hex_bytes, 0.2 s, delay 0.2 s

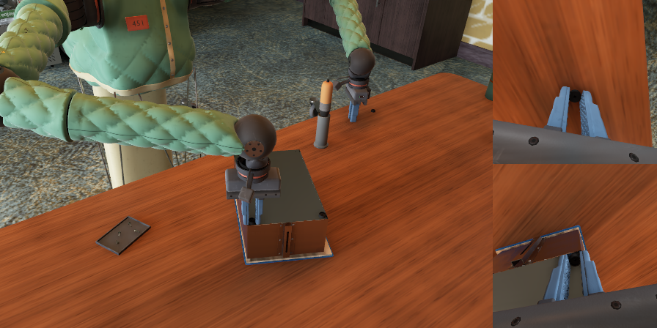R 13 659 751, -1 100 2, -100 -1 -7, 15. L 381 777 1430, -1 100 -1, -7 0 100, 16. Camera 791, 0 57 82, 100 0 0

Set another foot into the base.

804808807800800800BDF800800800800800800E20
